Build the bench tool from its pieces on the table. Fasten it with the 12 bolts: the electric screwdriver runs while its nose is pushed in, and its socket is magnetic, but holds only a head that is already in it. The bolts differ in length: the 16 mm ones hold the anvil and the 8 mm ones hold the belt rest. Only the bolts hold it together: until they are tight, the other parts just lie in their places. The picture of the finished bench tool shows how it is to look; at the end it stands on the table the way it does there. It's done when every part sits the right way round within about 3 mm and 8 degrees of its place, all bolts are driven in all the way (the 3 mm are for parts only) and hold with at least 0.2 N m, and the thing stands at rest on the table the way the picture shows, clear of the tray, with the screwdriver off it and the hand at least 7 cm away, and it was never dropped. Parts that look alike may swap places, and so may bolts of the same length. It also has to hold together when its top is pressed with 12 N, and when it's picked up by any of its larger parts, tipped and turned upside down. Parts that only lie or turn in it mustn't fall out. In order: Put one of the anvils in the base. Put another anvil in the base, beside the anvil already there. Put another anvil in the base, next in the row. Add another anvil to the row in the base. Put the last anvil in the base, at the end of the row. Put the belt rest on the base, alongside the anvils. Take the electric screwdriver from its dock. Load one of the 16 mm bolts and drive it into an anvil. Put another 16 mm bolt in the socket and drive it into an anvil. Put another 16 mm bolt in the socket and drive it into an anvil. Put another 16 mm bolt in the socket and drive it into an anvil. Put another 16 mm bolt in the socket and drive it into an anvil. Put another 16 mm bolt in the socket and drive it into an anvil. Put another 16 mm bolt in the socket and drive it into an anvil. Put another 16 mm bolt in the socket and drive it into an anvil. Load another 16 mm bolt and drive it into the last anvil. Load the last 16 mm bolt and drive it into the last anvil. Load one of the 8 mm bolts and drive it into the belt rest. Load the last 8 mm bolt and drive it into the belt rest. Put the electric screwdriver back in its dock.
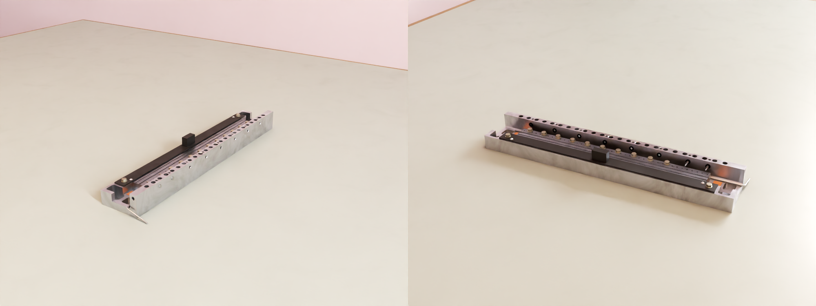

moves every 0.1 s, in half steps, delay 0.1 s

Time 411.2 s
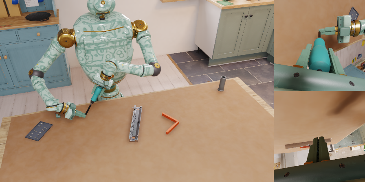C537 R414765542577561520475500597002e333715589 L435728547452587487412453513037e525703580

hold
hold
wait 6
R500500500500500500514
R500500500500500500509
hold
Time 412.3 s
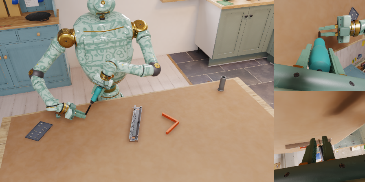C537 R414765542577561520475500597016e333715589 L435728547452587487412453513037e525703580

R494492500 L503490503
R485484496 L512480503
R469482492489492503500 L532470504501500496500e521480497
R456484488474480505500 L554468508503500488500
R447490488459468508504 L583474506505500481500
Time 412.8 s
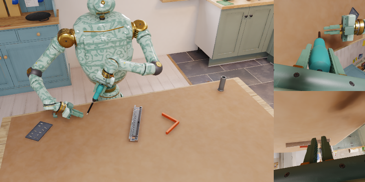C537 R409763540575564519470506595011e331713589 L439723548454588488411455512037e527701580

R447498490450456509500 L605484503507500475500
R449500491447450511497e488488505 L616490500507500473500e564448509
R447504490447448513500 L617496502508500471500
R444506491451444514500 L619496505508500471500
R445504490453442514500 L618494506508500471500e556452523
